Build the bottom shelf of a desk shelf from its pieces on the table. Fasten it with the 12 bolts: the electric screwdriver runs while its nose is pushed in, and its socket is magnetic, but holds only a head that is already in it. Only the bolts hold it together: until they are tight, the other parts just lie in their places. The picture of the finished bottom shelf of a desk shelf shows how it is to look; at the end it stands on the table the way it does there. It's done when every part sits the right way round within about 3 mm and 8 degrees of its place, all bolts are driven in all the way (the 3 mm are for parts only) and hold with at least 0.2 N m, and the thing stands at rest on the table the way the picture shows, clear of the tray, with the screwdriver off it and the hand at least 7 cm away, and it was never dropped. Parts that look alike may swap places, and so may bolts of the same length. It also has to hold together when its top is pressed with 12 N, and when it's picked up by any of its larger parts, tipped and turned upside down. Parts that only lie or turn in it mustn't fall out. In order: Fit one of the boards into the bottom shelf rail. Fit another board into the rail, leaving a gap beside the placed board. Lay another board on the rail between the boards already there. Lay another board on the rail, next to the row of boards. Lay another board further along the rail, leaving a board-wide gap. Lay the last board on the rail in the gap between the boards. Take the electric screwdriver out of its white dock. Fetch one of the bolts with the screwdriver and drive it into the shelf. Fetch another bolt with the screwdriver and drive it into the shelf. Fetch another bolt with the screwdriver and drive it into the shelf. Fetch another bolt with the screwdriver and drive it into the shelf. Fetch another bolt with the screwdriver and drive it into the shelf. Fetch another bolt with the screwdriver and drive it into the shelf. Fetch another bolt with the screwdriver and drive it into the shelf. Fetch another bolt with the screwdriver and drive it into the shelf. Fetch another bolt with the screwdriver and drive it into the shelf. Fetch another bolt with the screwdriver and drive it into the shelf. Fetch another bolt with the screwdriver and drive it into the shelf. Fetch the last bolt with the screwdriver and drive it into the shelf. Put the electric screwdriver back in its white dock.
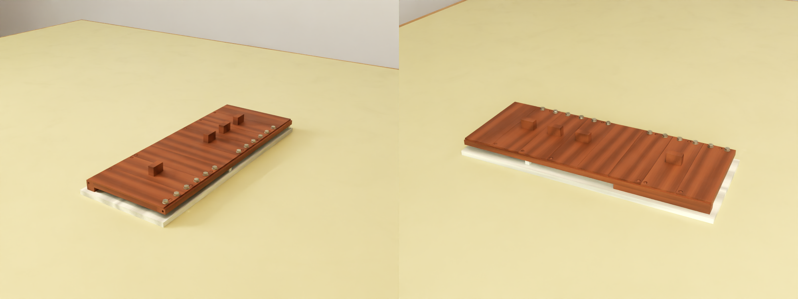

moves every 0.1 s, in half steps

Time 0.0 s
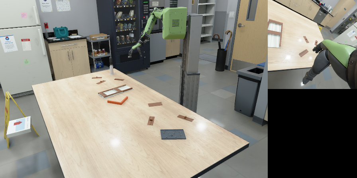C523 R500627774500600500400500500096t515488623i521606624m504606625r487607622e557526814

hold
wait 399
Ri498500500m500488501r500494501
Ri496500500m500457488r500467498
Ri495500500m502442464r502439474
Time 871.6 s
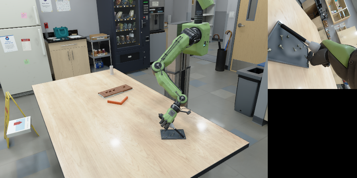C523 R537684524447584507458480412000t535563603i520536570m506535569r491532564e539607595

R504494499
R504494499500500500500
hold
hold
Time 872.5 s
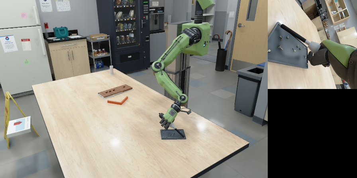C523 R537683524446584507458480411000t535563603i520536570m506535569r491532564e538606595

R498496504
R496496505497500500500
R494496505m500510487
R495494504
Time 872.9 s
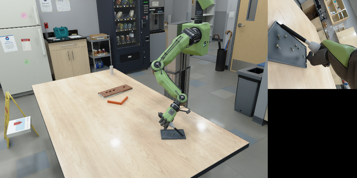C523 R536682524446584505458479412000t535563603i520536570m505535569r491532564e537605595

R498494504498498501500
R498494504
hold
hold
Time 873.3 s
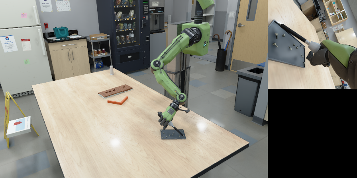C523 R535681525445583504459478411000t535563603i520536570m505535569r491532564e536603595

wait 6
Rm501510487
hold
hold
hold
Rm500510487
hold
hold
hold
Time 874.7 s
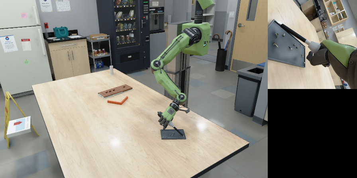C523 R535681525445583504459478411000t535563603i520536570m506535569r491532564e536603595

hold
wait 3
Rr499512489
hold
hold
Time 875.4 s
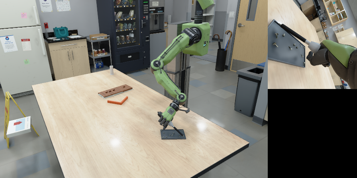C523 R535681525445583504459478411000t535563603i520536570m506535569r491532563e536603595

Rm499510487
hold
hold
Rm500510487
Rr498512490
hold
hold
Rr499512490
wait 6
Rr499512491
hold
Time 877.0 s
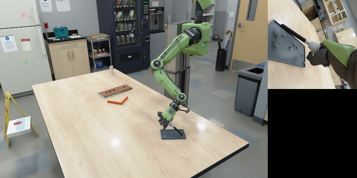C523 R535681525445583504459478411000t535563603i520536570m505535569r491532564e536603595

Rm501510487
hold
hold
hold
Rm500510487
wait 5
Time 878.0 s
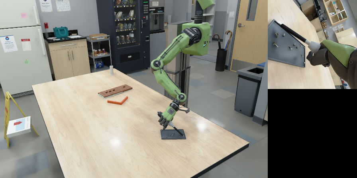C523 R535681525445583504459478411000t535563603i520536570m506535569r491532564e536603595

hold
hold
Rr499512490
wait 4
Rm499510487
hold
hold
Rm500510487
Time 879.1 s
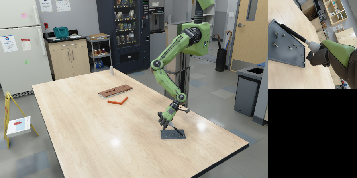C523 R535681525445583504459478411000t535563603i520536570m505535569r491532564e536603595

hold
hold
hold
hold
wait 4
